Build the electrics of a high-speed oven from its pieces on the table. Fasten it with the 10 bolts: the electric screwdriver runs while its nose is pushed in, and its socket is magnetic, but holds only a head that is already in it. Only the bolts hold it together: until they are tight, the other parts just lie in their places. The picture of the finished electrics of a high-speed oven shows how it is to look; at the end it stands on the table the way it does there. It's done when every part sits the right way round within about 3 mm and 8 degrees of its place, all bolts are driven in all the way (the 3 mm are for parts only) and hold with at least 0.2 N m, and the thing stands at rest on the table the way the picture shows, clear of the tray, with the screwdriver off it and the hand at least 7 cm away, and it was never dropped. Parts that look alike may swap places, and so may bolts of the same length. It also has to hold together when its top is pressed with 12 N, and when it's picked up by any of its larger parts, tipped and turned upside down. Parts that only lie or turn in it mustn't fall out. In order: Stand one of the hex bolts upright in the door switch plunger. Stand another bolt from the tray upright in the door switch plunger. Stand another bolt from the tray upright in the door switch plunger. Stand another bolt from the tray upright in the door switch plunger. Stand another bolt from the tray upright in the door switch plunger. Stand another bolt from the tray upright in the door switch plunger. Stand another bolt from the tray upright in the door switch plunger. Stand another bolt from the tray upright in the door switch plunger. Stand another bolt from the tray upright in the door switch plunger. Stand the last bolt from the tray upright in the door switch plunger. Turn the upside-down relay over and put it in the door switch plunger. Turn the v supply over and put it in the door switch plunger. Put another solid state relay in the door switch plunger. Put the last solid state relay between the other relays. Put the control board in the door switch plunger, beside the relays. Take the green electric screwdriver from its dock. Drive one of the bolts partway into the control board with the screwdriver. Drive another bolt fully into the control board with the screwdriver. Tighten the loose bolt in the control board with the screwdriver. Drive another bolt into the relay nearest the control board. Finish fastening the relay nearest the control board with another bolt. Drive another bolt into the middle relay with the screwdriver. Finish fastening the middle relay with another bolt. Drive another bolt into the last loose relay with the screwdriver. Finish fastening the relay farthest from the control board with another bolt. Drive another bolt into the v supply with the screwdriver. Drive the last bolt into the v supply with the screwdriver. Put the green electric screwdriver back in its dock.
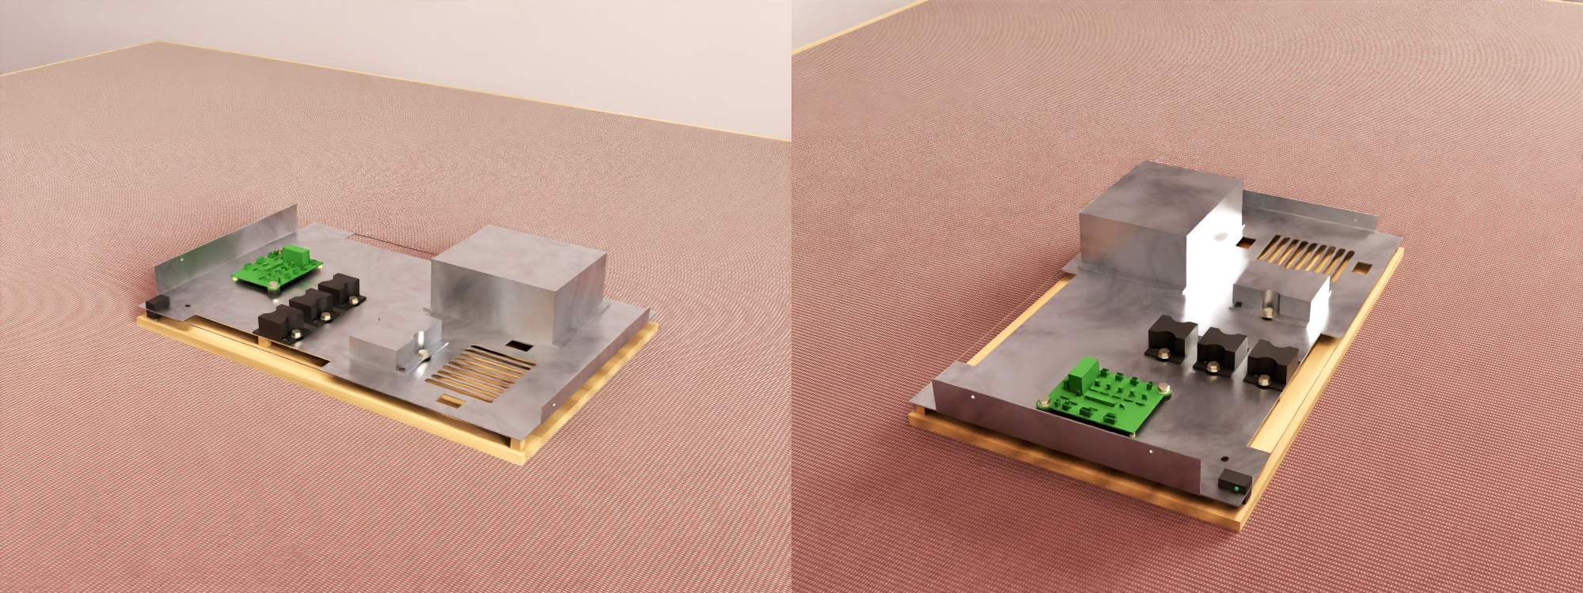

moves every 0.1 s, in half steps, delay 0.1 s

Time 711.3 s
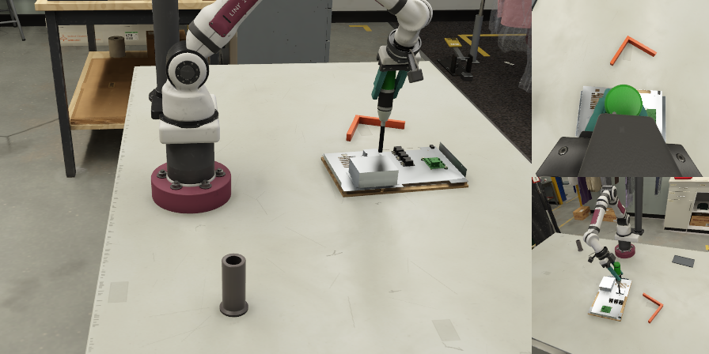C528 R567641620493587549599500515033

R436484505501510502500
R430494504499510503500
R436502501499508503500
R452508502501506502500
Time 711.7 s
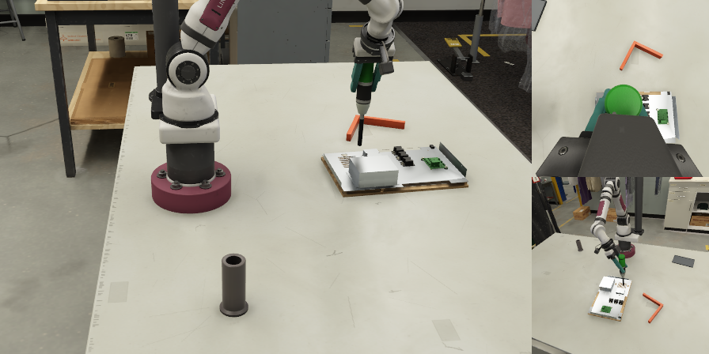C528 R553640621496587550600500507033

R468514503501504502500
R483514502
R493510499
hold
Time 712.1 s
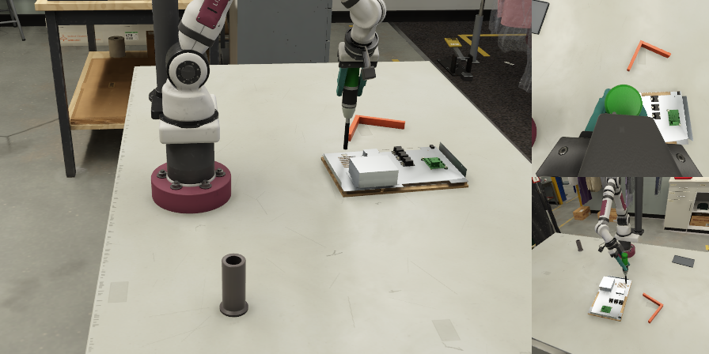C528 R549643622497586550600501506033

hold
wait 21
R500500500
R502508499
R502514499499498498500
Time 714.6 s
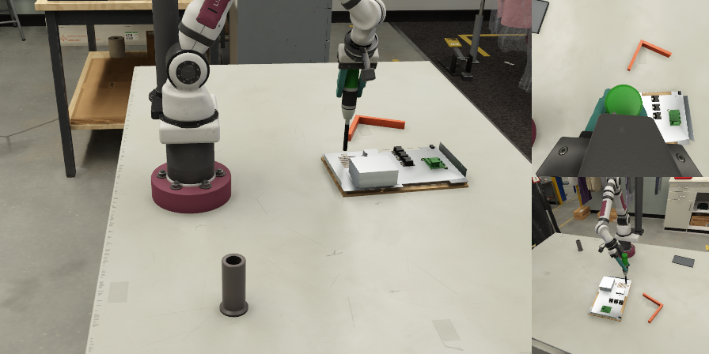C528 R549644622496586550600501506033

R500514500
R500512500500498500500
R504508500
hold
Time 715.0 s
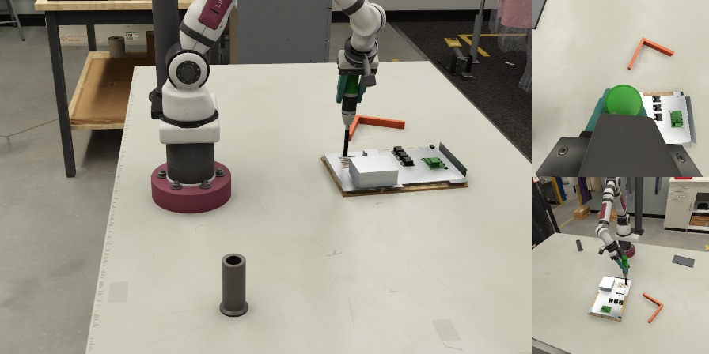C528 R549647622496586550600501507033

R496500497
hold
R499502503
R503502505
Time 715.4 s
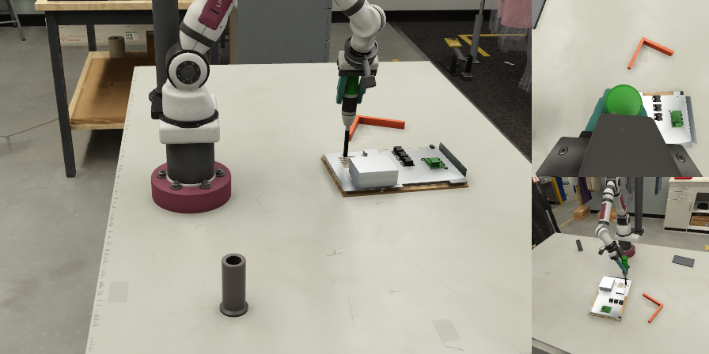C528 R549647622496587550600500507033

R499502503
R495500498500504500500
R501500497500518500500
R507500496500528500500
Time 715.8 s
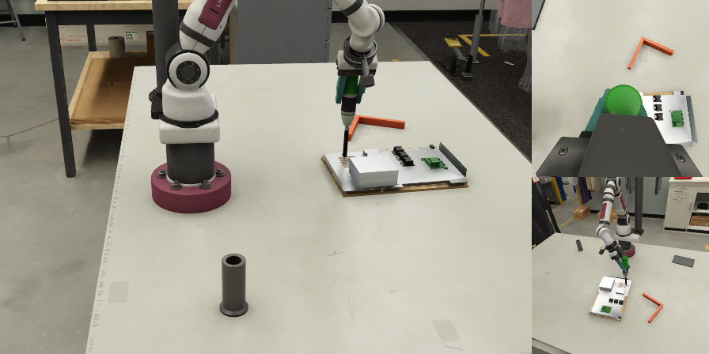C528 R549647622500587550600500498033

R508500498500532500500
R504500500500534500500
R502502499500534500500
R502502499498530501500
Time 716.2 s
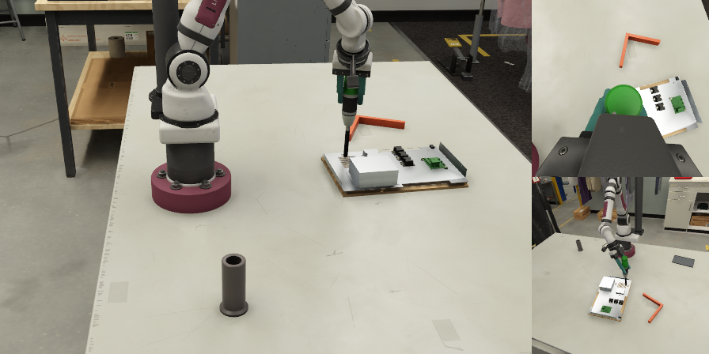C528 R550647621513586549596500473033

R502498499498516501500
R500498500500504500500
hold
hold
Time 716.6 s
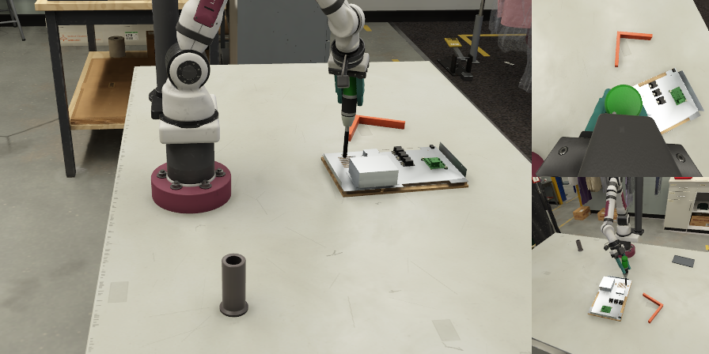C528 R550647621515587548595501469033

hold
hold
hold
hold
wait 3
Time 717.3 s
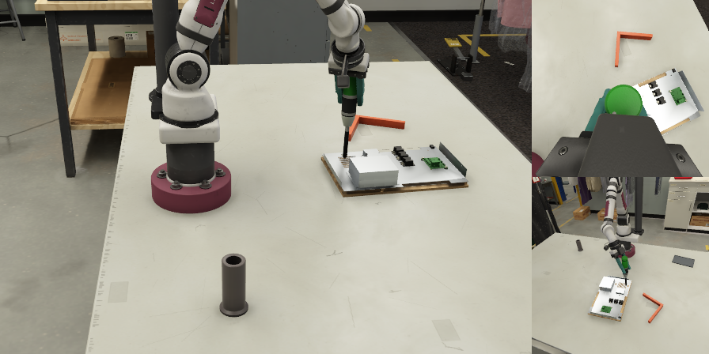C528 R550647621515587548595501469033

hold
hold
hold
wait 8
R500496500
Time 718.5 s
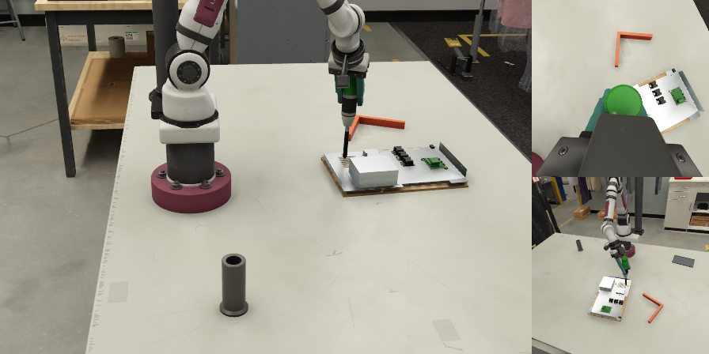C528 R550647621515587548595501469033

R500492500
R500484500
R500476500
R508470498
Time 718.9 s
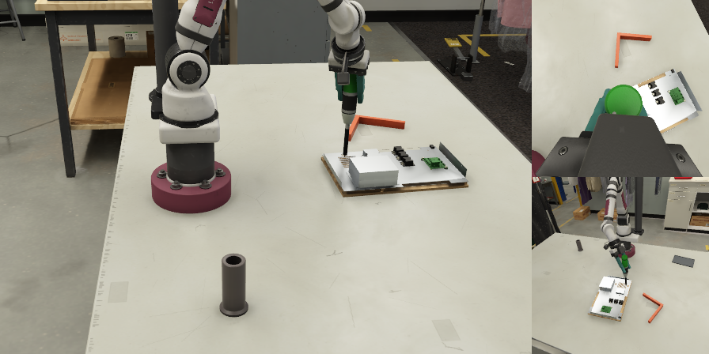C528 R550644622515587548595501469033

R520466495
R533472490
R545482487
R543496487
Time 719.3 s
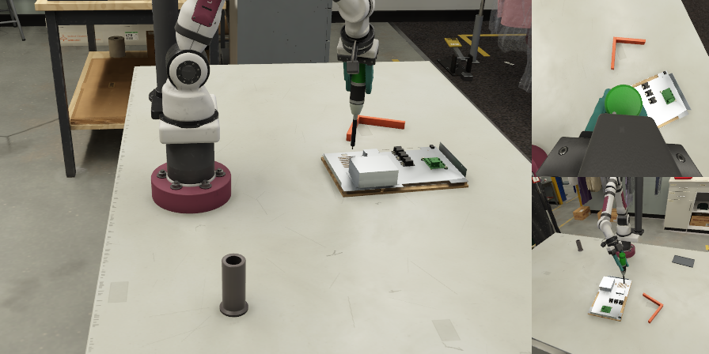C528 R557639620514587548595501470033

R530508489
R517514494
R508512498
hold
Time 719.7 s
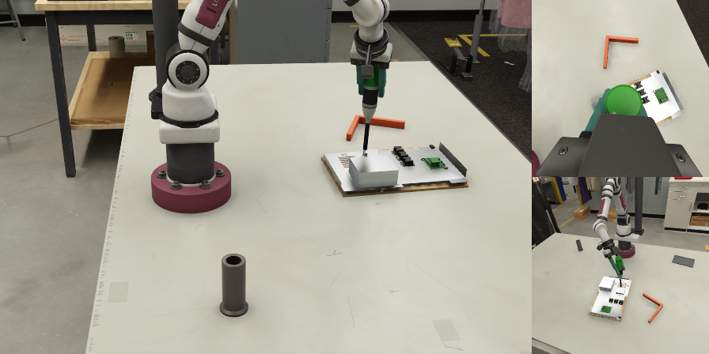C528 R562641618515587548595501470033

R500500500
hold
hold
hold
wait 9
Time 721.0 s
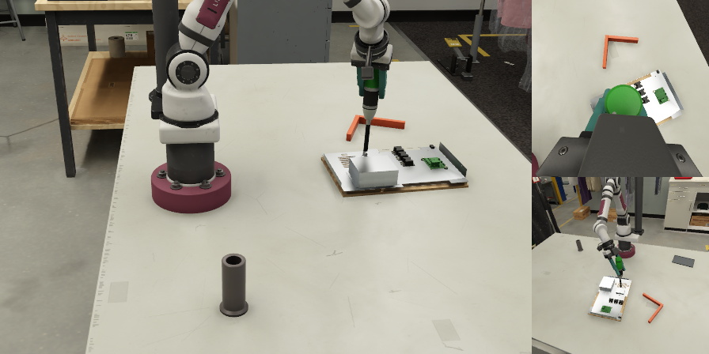C528 R562642618515587548595501469033

hold
hold
hold
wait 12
R500500500
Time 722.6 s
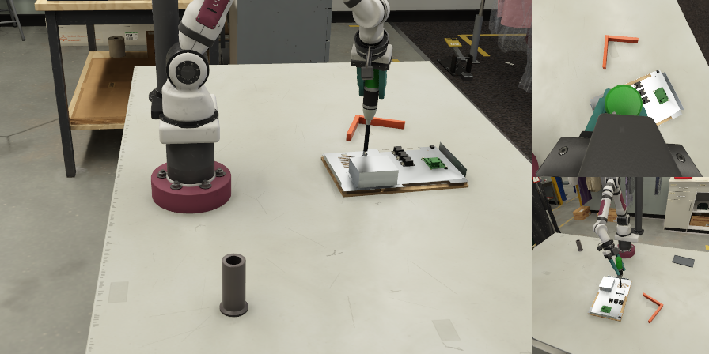C528 R562642618515587548595501469033

R500502500
R500506500
R500508500
R500510500
